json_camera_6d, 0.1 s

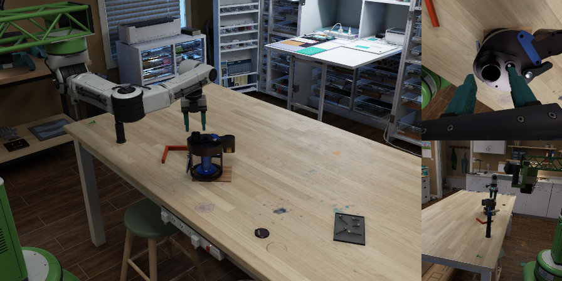R -58 -52 1655, 5 90 44, 100 -6 1, 52. Base. Camera 896, -2 -90 -44
{"arm": {"position": [-0.058, -0.052, 1.655], "rotation": [-0.038, -0.442, 0.896, 0.998, -0.061, 0.013], "gripper": 0.052}, "base": [0.000, 0.000, 0.000]}

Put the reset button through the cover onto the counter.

{"arm": {"position": [-0.059, -0.071, 1.646], "rotation": [-0.038, -0.442, 0.896, 0.998, -0.059, 0.013], "gripper": 0.053}, "base": [0.000, 0.000, 0.000]}
